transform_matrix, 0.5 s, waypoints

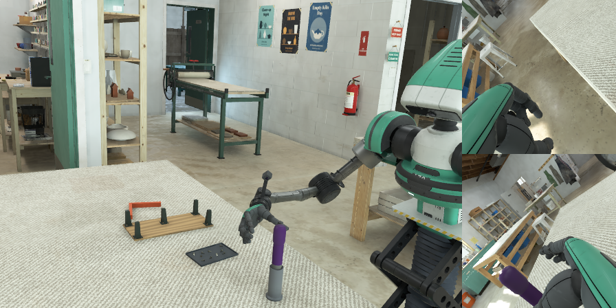R 638 -86 179, 0 99 -15, 100 1 6, 96, tips 15 -12 123, 21 105 124, 4 106 125, -13 107 122, -28 104 102. L 398 400 280, 0 1 -100, -100 0 0, 20, tips 15 -23 125, 15 -71 126, 6 -44 74, -10 -40 66, -21 -39 60. Base. Camera 1288 831 686, -48 -84 -25, -88 48 5
right matrix: -0.066 0.998 -0.004 0.638 0.151 0.014 0.988 -0.086 0.986 0.064 -0.152 0.179; gripper: 0.096; thumb: 0.015 -0.012 0.123; index: 0.021 0.105 0.124; middle: 0.004 0.106 0.125; ring: -0.013 0.107 0.122; little: -0.028 0.104 0.102
left matrix: 0.000 -1.000 0.001 0.398 -1.000 0.000 0.006 0.400 -0.006 -0.001 -1.000 0.280; gripper: 0.020; thumb: 0.015 -0.023 0.125; index: 0.015 -0.071 0.126; middle: 0.006 -0.044 0.074; ring: -0.010 -0.040 0.066; little: -0.021 -0.039 0.060
base: 0.000 0.000 0.000

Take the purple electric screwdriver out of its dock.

right matrix: -0.085 0.996 -0.013 0.639 -0.121 0.003 0.993 -0.042 0.989 0.086 0.120 0.180; index: 0.021 0.106 0.124; middle: 0.004 0.107 0.125
left matrix: 0.000 -1.000 0.002 0.398 -1.000 0.000 0.006 0.400 -0.006 -0.002 -1.000 0.280; gripper: 0.019; thumb: 0.015 -0.022 0.125; middle: 0.006 -0.043 0.074
